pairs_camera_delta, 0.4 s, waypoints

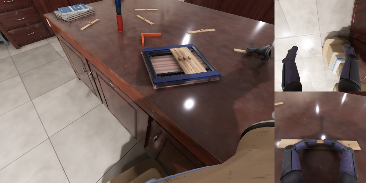R 683 -229 705, 32 -30 90, 93 28 -23, 13, tips 0 -16 129, 0 14 130. L -500 136 273, 0 64 77, 79 -48 40, 126, tips 0 75 146, 0 -74 147. Base. Head -28 50. Camera 404, 0 -64 -77

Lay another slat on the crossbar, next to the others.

R: position x=+0 y=-4 z=-5 grip=-13 thumb thumb_x=+0 thumb_y=+4 thumb_z=-2 index index_x=+0 index_y=-7 index_z=-3 | L: position x=+0 y=+0 z=+0
